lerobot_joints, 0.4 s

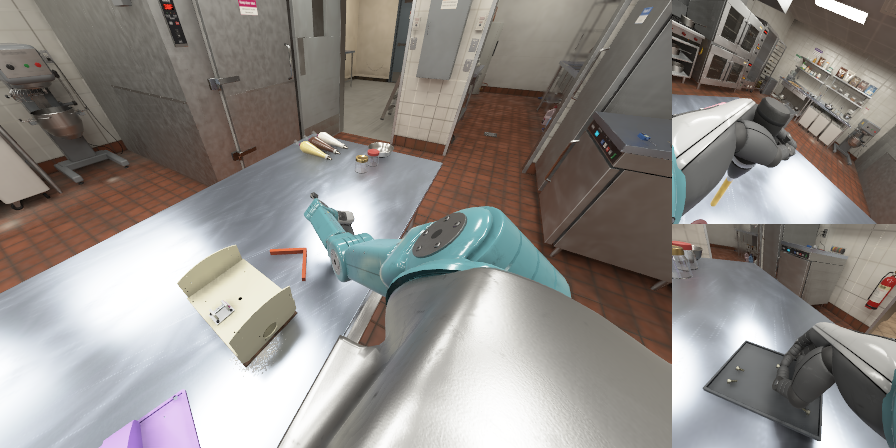R joints 41 22 32 40 -48 -68 125, 442 -685 11, 32 -38 -87, -76 -65 0, 0, tips 18 40 105, 19 54 107, 6 45 64. L joints 20 32 11 109 31 -45 83, 606 382 331, 78 -58 -25, -61 -79 -4, 0, tips 15 -43 123, 21 -48 125, 5 -41 122. Torso joints 319. Base. Head -59 41. Camera 107 -72 623, 38 -65 -66, -86 -51 0
{"right_j1.pos": 41.3, "right_j2.pos": 22.2, "right_j3.pos": 32.2, "right_j4.pos": 40.4, "right_j5.pos": -48.3, "right_j6.pos": -68.1, "right_j7.pos": 125.0, "right_grip.pos": 0, "right_thumb_x.pos": 17.9, "right_thumb_y.pos": 40.3, "right_thumb_z.pos": 105.1, "right_index_x.pos": 19.0, "right_index_y.pos": 53.8, "right_index_z.pos": 106.8, "right_middle_x.pos": 6.3, "right_middle_y.pos": 44.6, "right_middle_z.pos": 64.1, "left_j1.pos": 20.0, "left_j2.pos": 32.5, "left_j3.pos": 10.6, "left_j4.pos": 109.3, "left_j5.pos": 31.0, "left_j6.pos": -45.2, "left_j7.pos": 82.8, "left_grip.pos": 0, "left_thumb_x.pos": 15.1, "left_thumb_y.pos": -43.1, "left_thumb_z.pos": 122.7, "left_index_x.pos": 21.3, "left_index_y.pos": -47.9, "left_index_z.pos": 124.5, "left_middle_x.pos": 4.7, "left_middle_y.pos": -40.7, "left_middle_z.pos": 122.2, "t1.pos": 318.9, "forward.pos": 0.0, "left.pos": 0.0, "turn_left.pos": 0.0, "pan.pos": -59.4, "tilt.pos": 41.2}

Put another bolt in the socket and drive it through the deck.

{"right_j1.pos": 41.0, "right_j2.pos": 22.1, "right_j3.pos": 32.3, "right_j4.pos": 41.2, "right_j5.pos": -48.2, "right_j6.pos": -68.5, "right_j7.pos": 124.6, "right_grip.pos": 0, "right_thumb_x.pos": 17.9, "right_thumb_y.pos": 42.4, "right_thumb_z.pos": 104.0, "right_index_x.pos": 19.0, "right_index_y.pos": 52.3, "right_index_z.pos": 106.1, "right_middle_x.pos": 6.3, "right_middle_y.pos": 44.7, "right_middle_z.pos": 64.0, "left_j1.pos": 20.1, "left_j2.pos": 32.6, "left_j3.pos": 10.6, "left_j4.pos": 109.4, "left_j5.pos": 30.9, "left_j6.pos": -45.6, "left_j7.pos": 82.9, "left_grip.pos": 0, "left_thumb_x.pos": 25.2, "left_thumb_y.pos": -73.3, "left_thumb_z.pos": 106.6, "left_index_x.pos": 17.0, "left_index_y.pos": -14.4, "left_index_z.pos": 100.7, "left_middle_x.pos": 6.0, "left_middle_y.pos": -33.1, "left_middle_z.pos": 116.5, "t1.pos": 319.0, "forward.pos": 0.0, "left.pos": -0.2, "turn_left.pos": 0.0, "pan.pos": -59.3, "tilt.pos": 41.2}
